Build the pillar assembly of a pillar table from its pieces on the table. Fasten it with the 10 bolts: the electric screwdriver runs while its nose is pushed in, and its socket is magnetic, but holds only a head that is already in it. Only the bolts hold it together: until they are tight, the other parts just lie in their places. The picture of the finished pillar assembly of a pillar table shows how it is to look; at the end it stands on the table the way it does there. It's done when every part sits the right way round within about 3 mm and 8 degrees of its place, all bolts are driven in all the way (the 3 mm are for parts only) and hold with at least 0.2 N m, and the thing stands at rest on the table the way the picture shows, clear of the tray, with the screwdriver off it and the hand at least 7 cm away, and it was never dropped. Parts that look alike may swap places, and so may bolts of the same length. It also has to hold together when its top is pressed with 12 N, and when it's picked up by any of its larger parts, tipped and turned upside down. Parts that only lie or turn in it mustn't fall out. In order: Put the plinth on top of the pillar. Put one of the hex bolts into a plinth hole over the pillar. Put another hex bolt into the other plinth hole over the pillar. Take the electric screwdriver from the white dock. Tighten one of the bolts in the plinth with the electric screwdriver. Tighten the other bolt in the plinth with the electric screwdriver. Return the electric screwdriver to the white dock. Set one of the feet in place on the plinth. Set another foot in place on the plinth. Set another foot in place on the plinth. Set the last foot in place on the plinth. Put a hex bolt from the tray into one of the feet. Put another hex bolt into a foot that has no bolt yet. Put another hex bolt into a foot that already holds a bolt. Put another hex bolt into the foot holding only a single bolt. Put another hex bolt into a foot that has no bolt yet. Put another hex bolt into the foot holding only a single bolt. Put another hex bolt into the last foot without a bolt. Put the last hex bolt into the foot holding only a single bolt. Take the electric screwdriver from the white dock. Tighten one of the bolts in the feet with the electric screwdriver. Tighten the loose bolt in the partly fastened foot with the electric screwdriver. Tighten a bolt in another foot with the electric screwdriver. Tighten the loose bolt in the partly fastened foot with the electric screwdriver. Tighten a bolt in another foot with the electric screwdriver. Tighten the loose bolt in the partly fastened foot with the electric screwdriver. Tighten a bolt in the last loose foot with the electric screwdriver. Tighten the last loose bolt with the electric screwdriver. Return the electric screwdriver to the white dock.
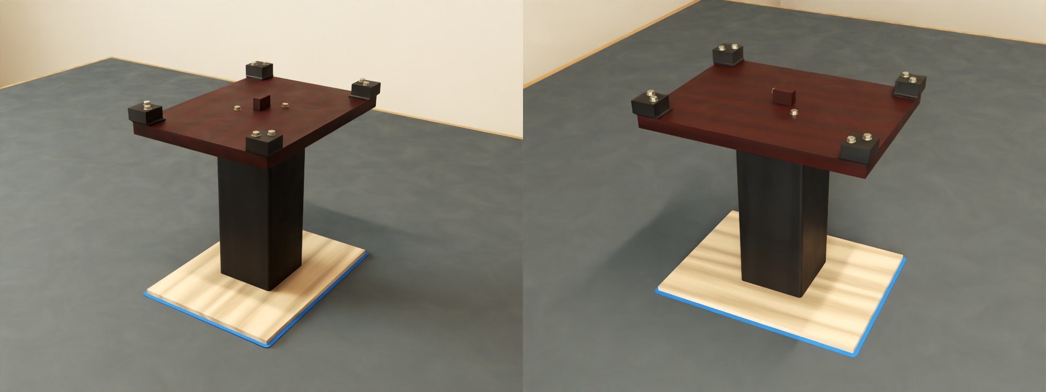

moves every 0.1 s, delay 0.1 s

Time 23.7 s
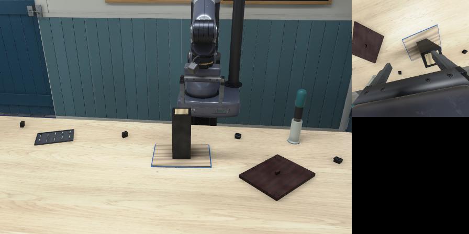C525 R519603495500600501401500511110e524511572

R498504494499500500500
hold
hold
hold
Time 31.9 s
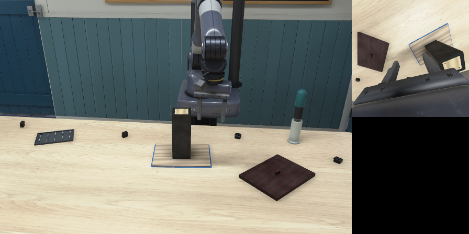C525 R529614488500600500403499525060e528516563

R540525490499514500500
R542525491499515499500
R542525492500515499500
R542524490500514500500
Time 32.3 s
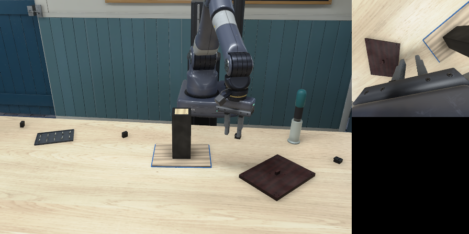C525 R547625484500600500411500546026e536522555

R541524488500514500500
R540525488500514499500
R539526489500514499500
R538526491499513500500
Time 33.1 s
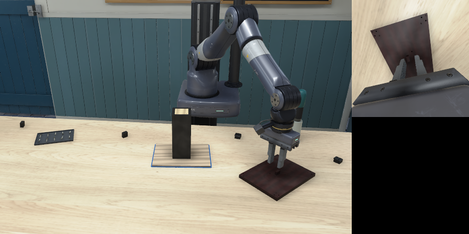C525 R580647475499600501436499577026e555542541

R502506502
hold
R499500501
hold
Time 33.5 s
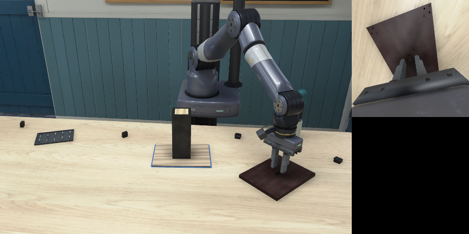C525 R583651475500600500439500579026e556544540

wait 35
R499501501
R498506501
R498509501
R499507501
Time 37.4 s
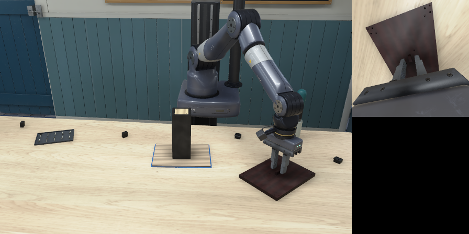C525 R582652475500600500438500579026e556545540

R499503501
hold
hold
R499499501500500500474
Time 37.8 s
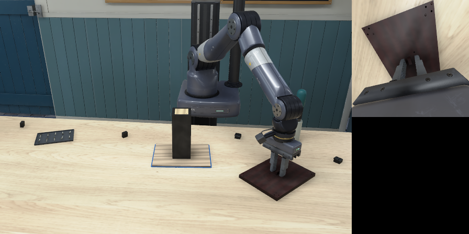C525 R582654475500600500438500579026e556546539

hold
hold
hold
hold
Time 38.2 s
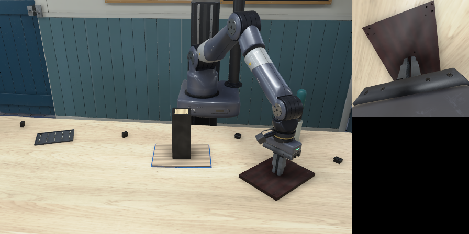C525 R582654475500600500438500579008e556546539

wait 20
R499497501
R499494500
R499488500500499500500
R498482501500498500500
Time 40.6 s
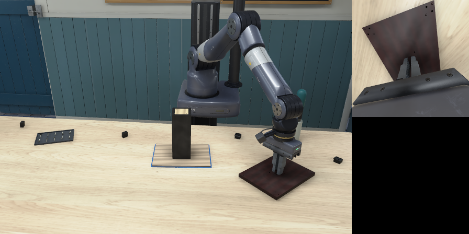C525 R582653475500600500438500579008e556546539

R494478502500496500500
R489477504500492500500
R485477506500488499500
R482478509500485499500
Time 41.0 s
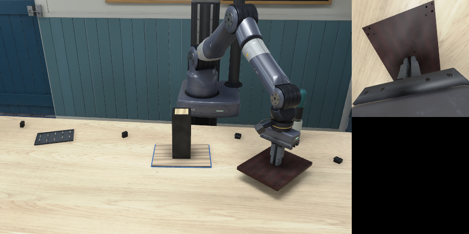C525 R579644476500600500431500572008e554540542

R480477510500483500500
R479477511500482500500
R479478511500482500500
R479478511499482500500
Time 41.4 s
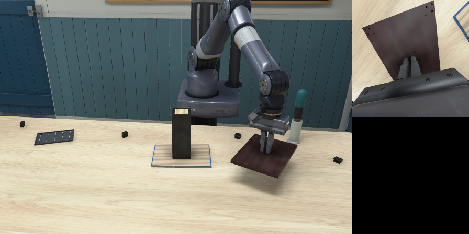C525 R570635480500600500414500552008e548532547

R479479510499482500500
R480478509500482500500
R479477508500483500500
R478476509500483500500
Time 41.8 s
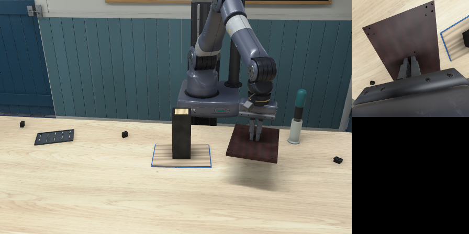C525 R561626484500600500403500526008e543524553

R478476510500482500500
R480477509500482500500
R479477509500482500500
R479477509500482500500
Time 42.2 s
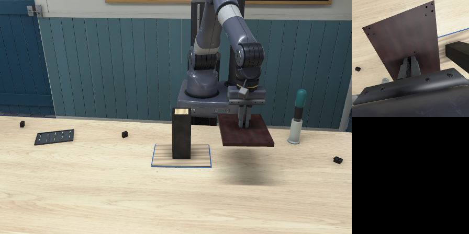C525 R552616488500600500400500499008e538518560

R479477509500482500500
R480478508500483500500
R480481508499483500500
R481484509499482500500
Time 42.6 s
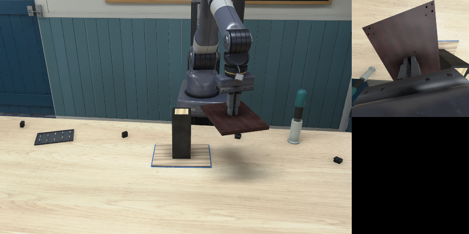C525 R543607491500600500404500471008e533514567

R480488509500482500500
R479493509500482500500
R479496509500482500500
R479498509500483500500
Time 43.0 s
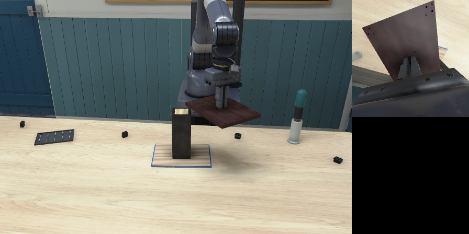C525 R534603495501600500416500446008e530511572

R479499509500483500500
R479499509500482500500
R480499510499482500500
R480499510499482500500
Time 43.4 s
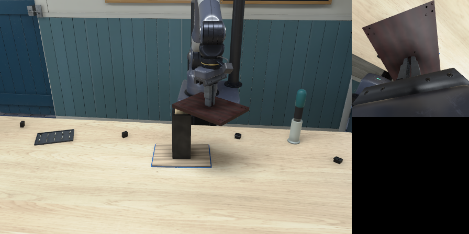C525 R525603499501600501434501425008e527509575

R480499510500482500500
R480499509500482500500
R480500509500482500500
R479500509499482501500
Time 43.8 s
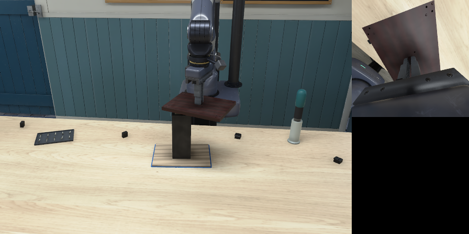C525 R517603503501600500457501410008e524508578

R480500509499483501500
R479501510500483500500
R480502508500484500500
R483504507500485500500
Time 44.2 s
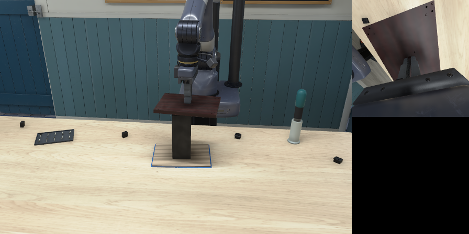C525 R508604506501600500483500402008e522507580

R488506506500489500500
R493507504500494500500
R497505502500497500500
R499504501
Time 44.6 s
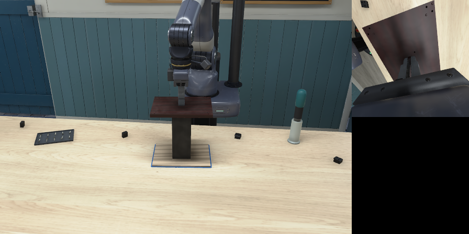C525 R503607508501600501497501400008e520508580

hold
R500500501
hold
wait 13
R500499501500501500500
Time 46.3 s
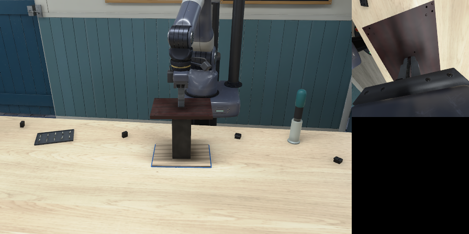C525 R503608508501600501497501400008e520508579

R500499501500503500500
R500499501500507500500
R500498500500511500500
R500498500500515500500
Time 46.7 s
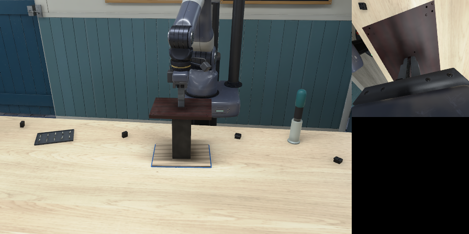C525 R503608508501600501490501401008e520508580

R500498501500517501500
R500498501500518501500
R500498501500518500500
R500498501500518500500
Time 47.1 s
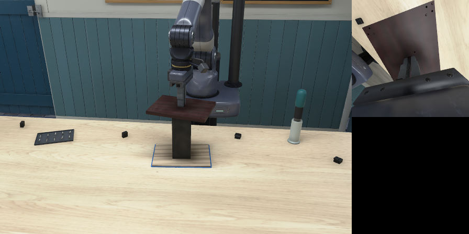C525 R503608508500600500464500407008e520508580

R499498501500518500500
R499499501500518500500
R499499501501518500500
R500498501501518500500
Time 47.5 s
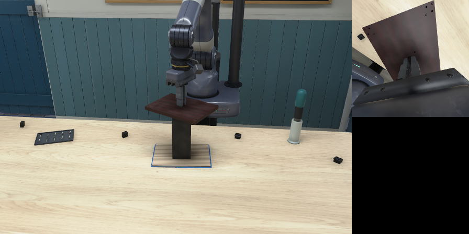C525 R503607508500600500440500420008e520508580

R500498501500518500500
R500499501500518500500
R500499501500518500500
R500498501500518500500
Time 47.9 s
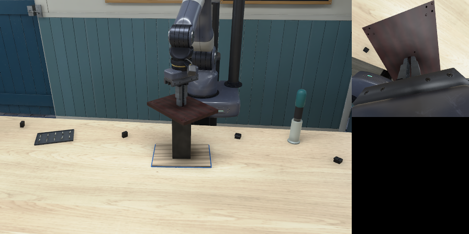C525 R503607509500600501420500440008e520508580

R500498501500518500500
R500498501500518500500
R500498500500517500500
R500498501501517500500
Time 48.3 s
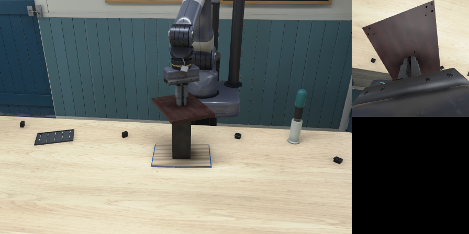C525 R503607509500600500406500465008e520507580

R500498501501518500500
R499499501500518500500
R499499501500517500500
R500498501500518500500
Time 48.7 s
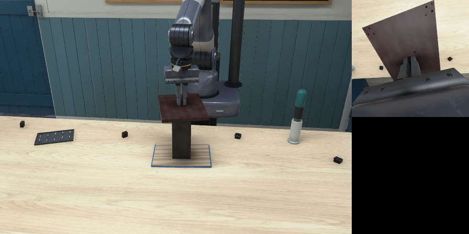C525 R503607509500600501400500491008e520507580

R500498500500518501500
R500498501500518501500
R500498501500518500500
R500498501500518500500
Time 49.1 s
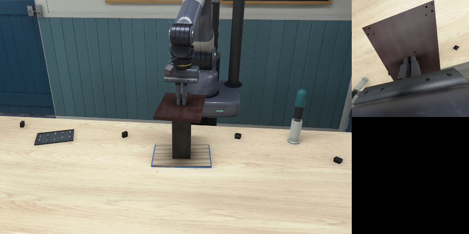C525 R503606509499600501402499520008e520507580

R500498500500518500500
R501498501500518500500
R501499501500518500500
R500499501500518500500
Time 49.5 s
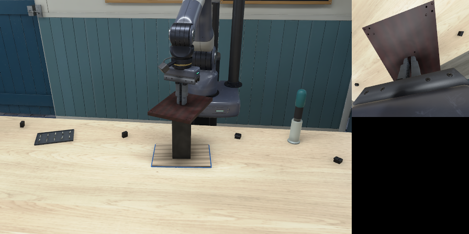C525 R504606509500600501411499546008e520507581

R499499500500517500500
R499498500500517500500
R500498500500518500500
R500498500500518500500
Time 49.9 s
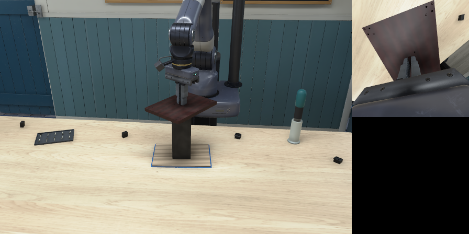C525 R503606509500600501427499569008e520507580

R500498501500518500500
R500499501500518500500
R500499500500518500500
R500499500500518500500
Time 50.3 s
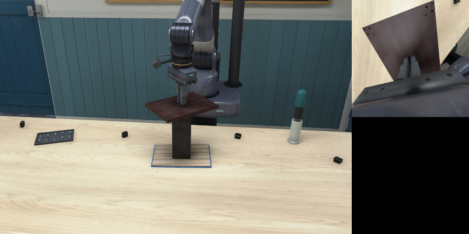C525 R504606509500600501449499586008e520507581

R500499500500518500500
R500499500500517500500
R500498500500518500500
R500499501500517500500
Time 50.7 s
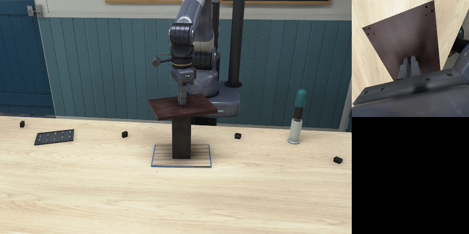C525 R504606508500600501475499597008e520507580

R500499501500516500500
R500501501500514500500
R500502501500511500500
R500503501500507500500
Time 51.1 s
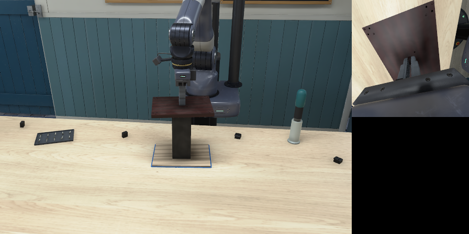C525 R504607508500600501498499600008e520507580

R500503501
hold
R500500501
hold
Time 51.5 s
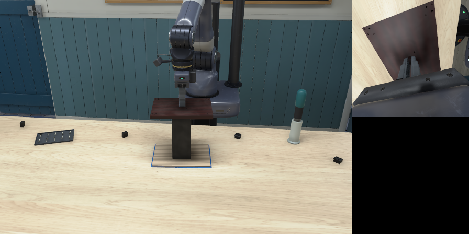C525 R504608508500600501502499600008e520508580

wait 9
R499500501500501500500
R499501501
R499502501500501501500
R499502501
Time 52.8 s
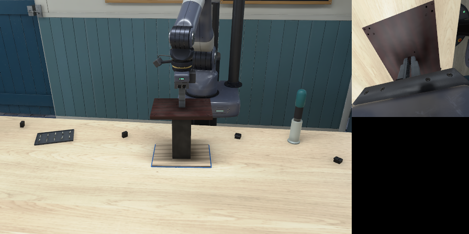C525 R504608509500600501503499600008e520508579

R500502500
R500503500
hold
hold
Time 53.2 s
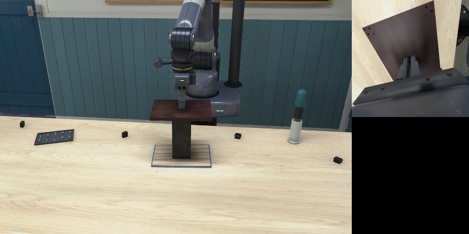C525 R504610508499600501503499600008e520508579

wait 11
R499501500500500500518
hold
hold
R500499501
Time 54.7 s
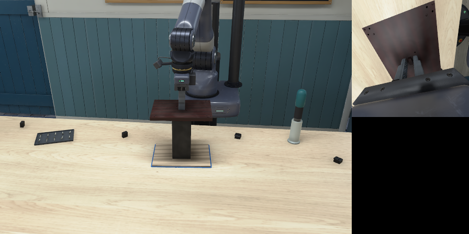C525 R503610508499600501503499600023e520508579

hold
hold
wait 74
R500497501
R500494501
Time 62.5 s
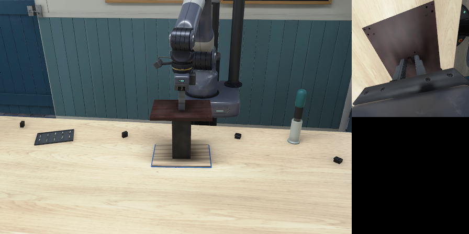C525 R503610508499600501503499600026e520508579

R500489501
R499485501
R494484504499502498500
R487485507497504496488
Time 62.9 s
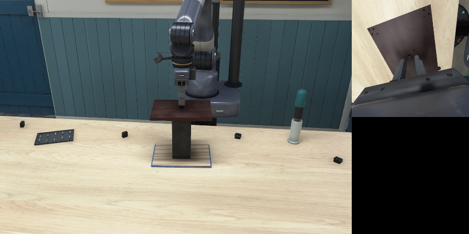C525 R503605509500600500504500600026e520507581

R476491511496507495500
R467496515494511493500
R462500518493513492500
R458502519492513491500
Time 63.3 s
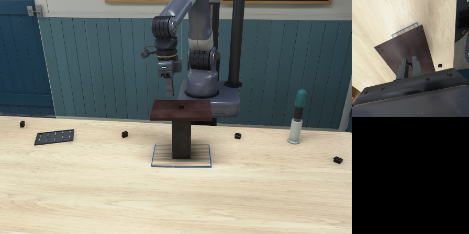C525 R492601514509599492517506598014e517506587

R457506518492513491500
R455510518492514491500
R455514517493514491500
R455517516493514491500
